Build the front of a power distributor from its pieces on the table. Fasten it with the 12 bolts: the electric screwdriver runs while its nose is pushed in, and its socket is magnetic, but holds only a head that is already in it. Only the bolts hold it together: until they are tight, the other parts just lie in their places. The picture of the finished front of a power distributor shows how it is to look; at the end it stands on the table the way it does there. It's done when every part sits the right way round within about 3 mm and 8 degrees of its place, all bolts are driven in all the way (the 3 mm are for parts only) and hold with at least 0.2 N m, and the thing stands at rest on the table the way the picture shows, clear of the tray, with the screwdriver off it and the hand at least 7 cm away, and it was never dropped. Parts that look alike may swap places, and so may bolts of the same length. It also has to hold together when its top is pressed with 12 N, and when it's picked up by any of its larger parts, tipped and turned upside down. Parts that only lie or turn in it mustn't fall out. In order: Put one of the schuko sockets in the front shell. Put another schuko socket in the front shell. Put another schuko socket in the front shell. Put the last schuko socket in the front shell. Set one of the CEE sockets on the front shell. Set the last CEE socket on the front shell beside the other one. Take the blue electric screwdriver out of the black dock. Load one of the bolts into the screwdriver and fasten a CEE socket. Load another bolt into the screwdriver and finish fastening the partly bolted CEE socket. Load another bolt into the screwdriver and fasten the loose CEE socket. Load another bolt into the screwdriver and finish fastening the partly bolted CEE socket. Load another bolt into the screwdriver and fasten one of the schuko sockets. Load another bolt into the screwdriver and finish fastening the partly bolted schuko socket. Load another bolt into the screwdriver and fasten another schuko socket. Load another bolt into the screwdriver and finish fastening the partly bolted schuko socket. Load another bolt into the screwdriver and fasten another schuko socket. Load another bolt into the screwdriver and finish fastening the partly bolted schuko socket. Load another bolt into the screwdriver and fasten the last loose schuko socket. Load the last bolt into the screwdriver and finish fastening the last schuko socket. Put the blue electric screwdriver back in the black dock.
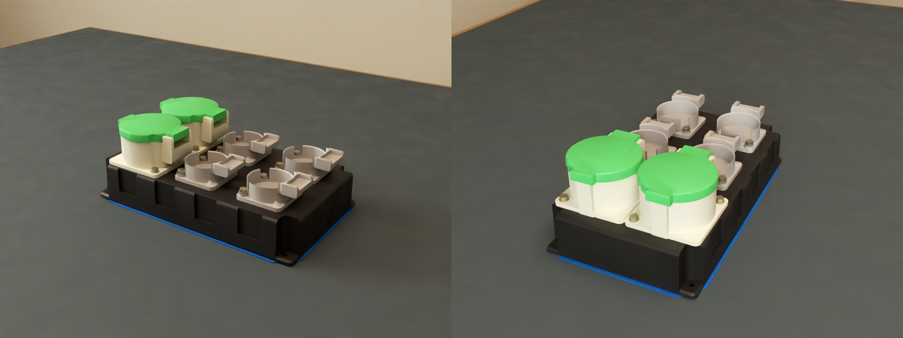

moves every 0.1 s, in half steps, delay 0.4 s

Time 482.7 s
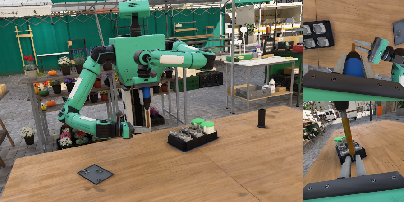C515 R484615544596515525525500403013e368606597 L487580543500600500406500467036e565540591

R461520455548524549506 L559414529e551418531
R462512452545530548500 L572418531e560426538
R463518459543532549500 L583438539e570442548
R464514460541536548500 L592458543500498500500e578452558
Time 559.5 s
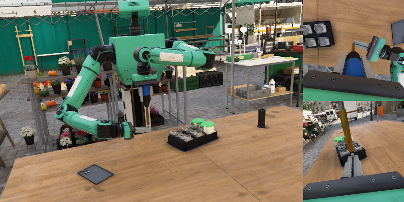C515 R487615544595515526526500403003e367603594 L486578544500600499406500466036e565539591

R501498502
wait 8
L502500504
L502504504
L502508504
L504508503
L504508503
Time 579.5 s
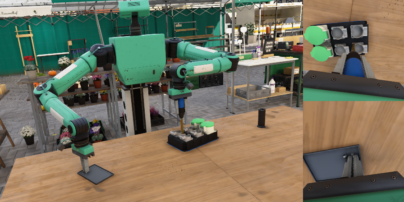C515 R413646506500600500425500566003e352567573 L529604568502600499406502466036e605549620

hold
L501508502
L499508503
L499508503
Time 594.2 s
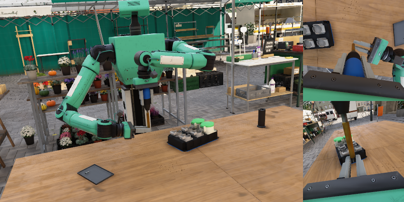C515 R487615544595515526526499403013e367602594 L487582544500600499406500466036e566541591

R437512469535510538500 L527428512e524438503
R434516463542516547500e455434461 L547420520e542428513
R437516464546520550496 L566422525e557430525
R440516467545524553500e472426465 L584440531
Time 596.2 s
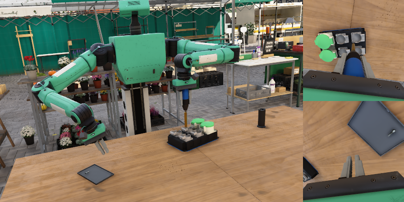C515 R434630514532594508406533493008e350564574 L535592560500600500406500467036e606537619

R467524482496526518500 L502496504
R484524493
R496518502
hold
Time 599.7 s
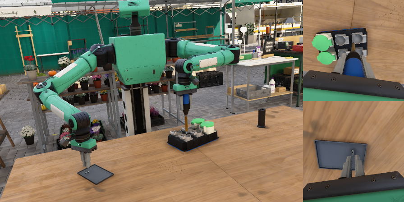C515 R416638503500600500411500545008e354564571 L535597561501600500406500467036e607539620

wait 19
R501498502500504500500 L501498502
R503508501500510500500 L500502500
R503518501500518500500 L500506500
R504522503500522500500 L500508500
R502520504500522500500 L501510502
R502518504498514501500 L502510504
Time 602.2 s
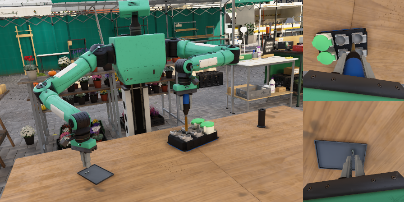C515 R416639503500600500411500546008e354564571 L535597561501600500406500467036e607539620

R501514502498506501500 L502508504
R501512502 L501504502
R501510502
L501496502
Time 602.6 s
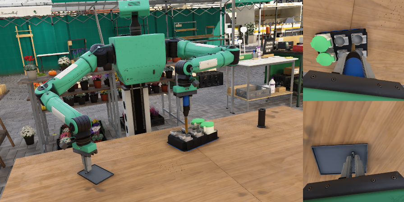C515 R416643503500600501418500558008e355567571 L535599560501600500406501467036e606540619

L502496504
L503496505
L500496504
L497496504
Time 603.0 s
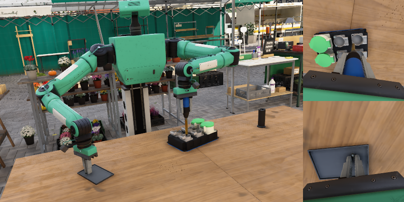C515 R416646503500600500420500560008e356568571 L535601560501600500406500467036e606541620

L496496502499500498500
L498496501
L500496500
L502498499
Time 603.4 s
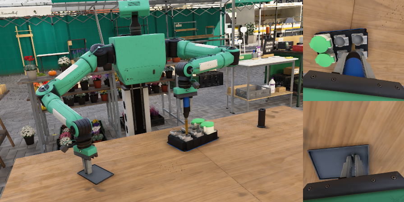C515 R416646503500600500420500560008e356568571 L535601560500600500406500467036e606541620

R502500504500500500492 L503496501
hold
L502494504
hold
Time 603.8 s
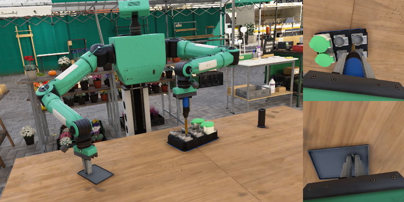C515 R416646503500600500420500560008e356568571 L534601560501600499406501467036e606541619

hold
hold
hold
hold
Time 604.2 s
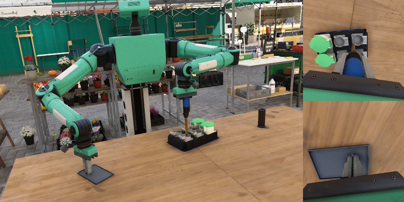C515 R416646503500600500420500560002e356568571 L535601560501600499406501467036e606541619

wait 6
L499502503
L499508503
L501512502
L501510502
L501512502
hold
hold
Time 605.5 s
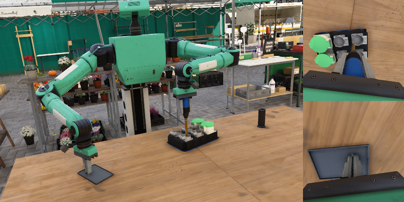C515 R416646503500600500420500560002e356568571 L535602560501600499406501467036e606542619

hold
L501508502
hold
L499510503
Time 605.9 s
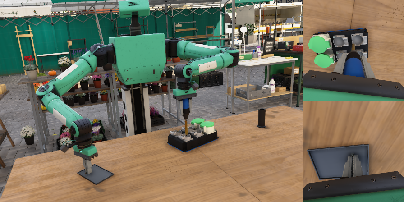C515 R416646503500600500420500560002e356568571 L534603560501600500406501467036e606542619

hold
hold
hold
hold
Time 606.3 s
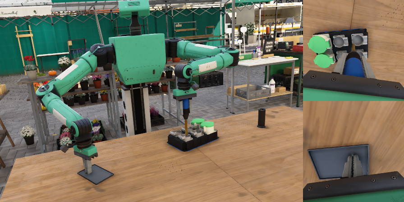C515 R416646503500600500420500560002e356568571 L534603560501600500406501467036e605542619

L501508502
L502510504
L504510503
hold
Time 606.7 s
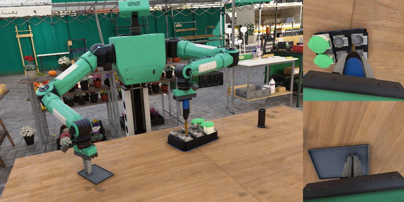C515 R416646503500600500420500560002e356568571 L534603560502600500406502467036e605542619

hold
L504508503
hold
L504510503
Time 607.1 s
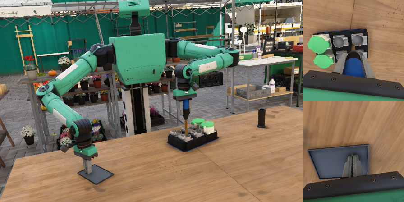C515 R416646503500600500420500560002e356568571 L535604560501600500406501467036e606543619

L503510501
hold
hold
L501508502
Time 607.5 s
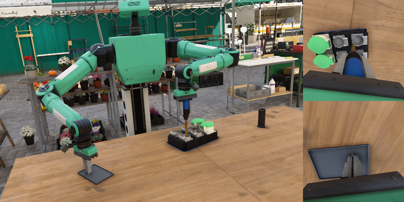C515 R416646503500600500420500560002e356568571 L535604560501600500406501467036e606543620

L501510502
hold
hold
hold
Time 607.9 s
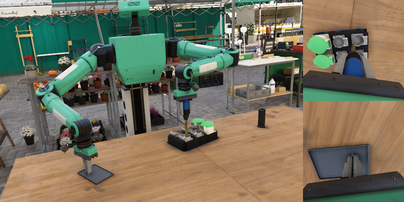C515 R416646503500600500420500560002e356568571 L535604560501600500406501467036e606543619

hold
L501510502
hold
hold
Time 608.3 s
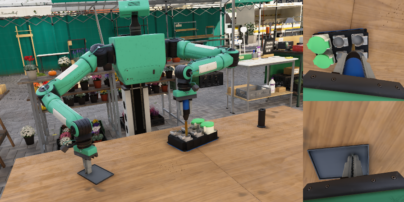C515 R416646503500600500420500560002e356568571 L535604560501600500406501467036e605543619

hold
hold
hold
hold
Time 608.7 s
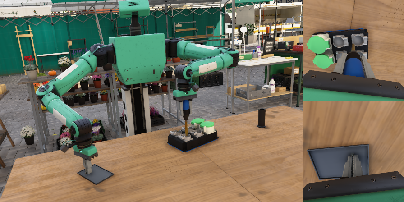C515 R416646503500600500420500560002e356568571 L535604560501600500406501466036e605543619

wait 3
Le462686535
hold
L505512504
hold
L502512504
L501510502
